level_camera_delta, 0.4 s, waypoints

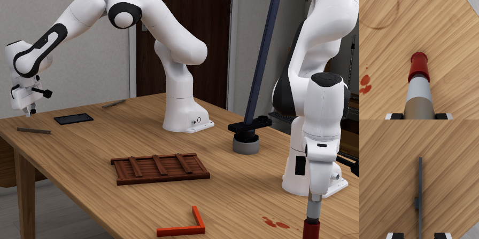R -587 687 2197, 18 98 -4, -23 0 -97, 30. L 338 583 1260, 0 100 0, -19 0 -98, 32. Camera 774, 0 31 95, 100 -2 0

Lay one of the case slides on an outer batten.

R451549510488500454500 L501499500500500499468
